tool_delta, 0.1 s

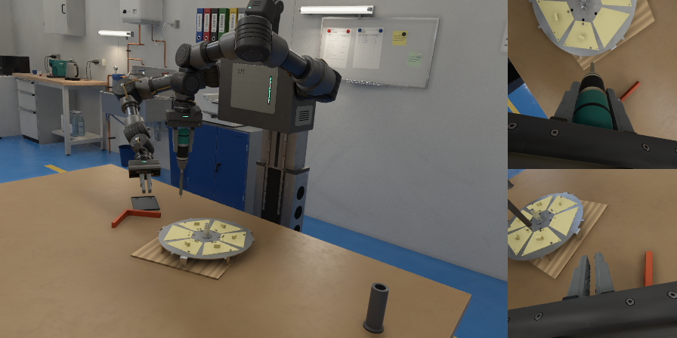R -341 474 1364, 28 54 -79, -95 4 -31, 9. L -209 303 1301, -1 100 -1, -93 -1 -36, 36. Base. Camera 1353, 2 26 96, 100 -7 0

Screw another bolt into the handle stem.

R466533466478465519505 L515461507501499509464
